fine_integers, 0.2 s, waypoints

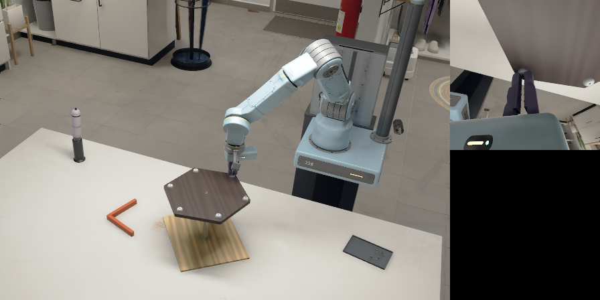R 482 -260 220, 2 -2 -100, 59 -81 3, 6. Base. Camera 1855 178 1266, -79 -27 -56, -36 93 6
48224,-26011,21950,29645,9637,175,587,0,0,0

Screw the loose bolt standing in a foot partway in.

48103,-26160,21751,30897,-3789,-73,4,12,53,-8
